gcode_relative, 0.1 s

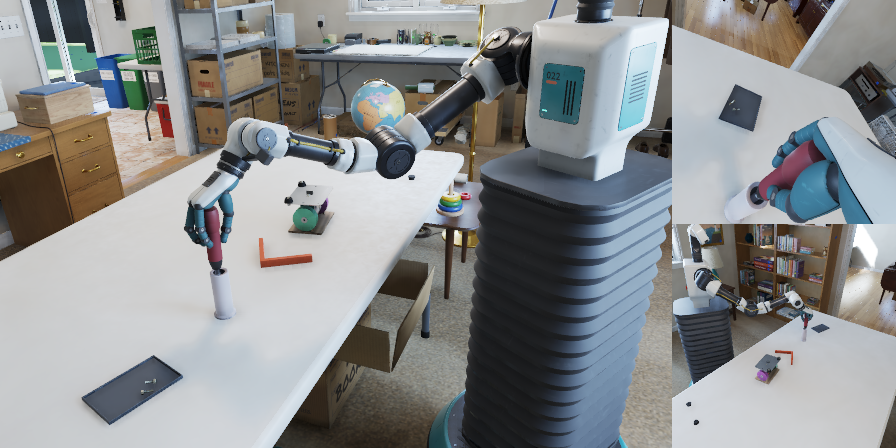R 681 -359 186, 7 10 -99, 100 0 7, 21, tips 15 30 124, 24 63 125, 6 68 125, -10 43 56, -22 42 51. Base. Camera 1053 604 682, -52 -74 -43, -81 59 -4

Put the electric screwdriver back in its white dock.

G91 G1 X0.0 Y0.0 Z-1.9 A0.0 B0.0 C0.0 S5.7
